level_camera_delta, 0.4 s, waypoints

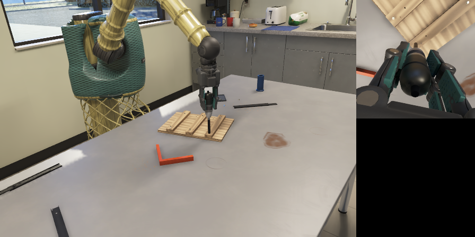R 99 450 1099, -2 100 4, 99 1 17, 33. Base. Camera 1374, -3 42 91, 100 6 0

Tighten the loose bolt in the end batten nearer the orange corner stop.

R500500499500497501491 B500500500
